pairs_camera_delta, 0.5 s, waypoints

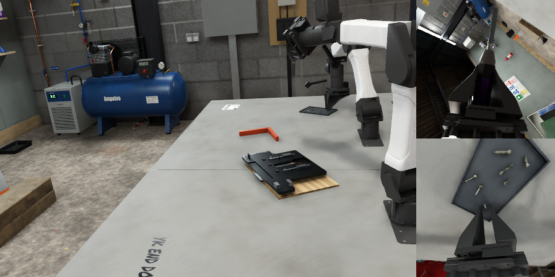R 557 -144 1876, 9 95 30, -3 -30 95, 17. L 271 -279 1286, -50 -10 86, -62 73 -28, 30. Camera 540, -10 -94 -32

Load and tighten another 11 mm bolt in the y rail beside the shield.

R: position x=-1 y=-8 z=-2 rotation rx=+0.3 ry=+0.0 rz=+0.0 grip=-6 | L: position x=+0 y=+0 z=+0 rotation rx=-0.1 ry=+0.0 rz=+0.0 grip=-10
